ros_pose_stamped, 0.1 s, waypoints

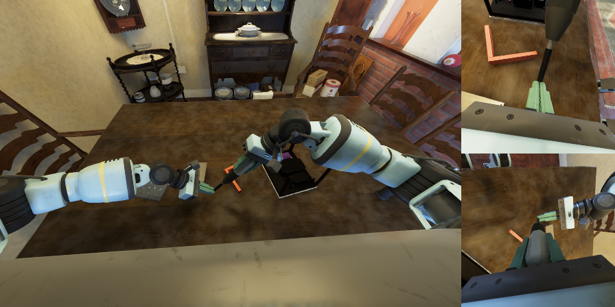R 428 -60 216, 0 57 -82, 0 82 57, 33. L 428 56 68, 0 -71 -71, -100 0 0, 1. Base. Camera 144 -5 630, 64 -4 -77, -6 -100 0
right_pose: {position: {x: 0.4280, y: -0.0598, z: 0.2156}, orientation: {x: 0.000, y: -0.954, z: -0.300, w: 0.001}}
right_gripper: {position: 0.0325}
left_pose: {position: {x: 0.4282, y: 0.0561, z: 0.0683}, orientation: {x: 0.654, y: -0.653, z: 0.268, w: 0.271}}
left_gripper: {position: 0.0013}
base: {forward: 0.0000, left: 0.0000, turn_left: 0.000}

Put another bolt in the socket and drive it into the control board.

right_pose: {position: {x: 0.4272, y: -0.0579, z: 0.2137}, orientation: {x: -0.003, y: -0.955, z: -0.298, w: 0.000}}
right_gripper: {position: 0.0223}
left_pose: {position: {x: 0.4283, y: 0.0532, z: 0.0718}, orientation: {x: 0.655, y: -0.651, z: 0.271, w: 0.272}}
left_gripper: {position: 0.0002}
base: {forward: 0.0000, left: -0.0004, turn_left: 0.000}
